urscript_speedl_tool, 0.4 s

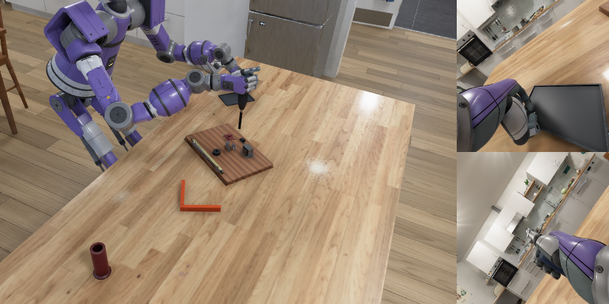R 156 640 1277, 83 -8 55, 55 -5 -83, 0, tips 66 95 80, 22 37 77, 5 35 75, -11 33 73. L 137 957 1683, 7 100 -2, -94 7 33, 0, tips 18 -36 106, 19 -59 108, 6 -43 74, -10 -40 66. Base. Camera 1717, 5 62 79, 100 -8 0

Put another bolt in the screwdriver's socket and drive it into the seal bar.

speedl(in_tool([0.000, 0.000, 0.000, 0.00, 0.00, 0.00]), a=5) # right
rq_move(255) # right
set_thumb([0.000, 0.000, 0.000]) # right
set_index([0.000, 0.000, 0.000]) # right
set_middle([0.000, 0.000, 0.000]) # right
set_ring([0.000, 0.000, 0.000]) # right
speedl(in_tool([0.000, 0.002, -0.002, 0.00, 0.00, 0.00]), a=5) # left
rq_move(255) # left
set_thumb([0.000, -0.013, -0.001]) # left
set_index([0.001, 0.017, 0.000]) # left
set_middle([0.000, 0.000, 0.000]) # left
set_ring([0.000, 0.000, 0.000]) # left
set_base([0.000, 0.000, 0.000])
